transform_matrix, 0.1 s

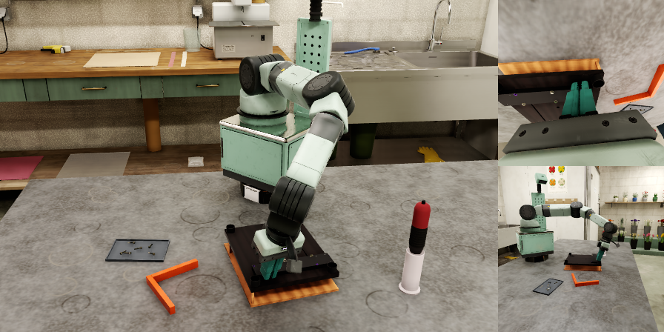R 436 324 75, -12 -31 -94, 90 -43 3, 6. Camera 1141 840 712, -71 -58 -40, -63 78 0
matrix: 0.413 0.903 -0.117 0.436 0.849 -0.428 -0.310 0.324 -0.330 0.029 -0.943 0.075; gripper: 0.006

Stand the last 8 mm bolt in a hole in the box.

matrix: 0.413 0.903 -0.117 0.436 0.849 -0.428 -0.311 0.324 -0.331 0.029 -0.943 0.072; gripper: 0.000
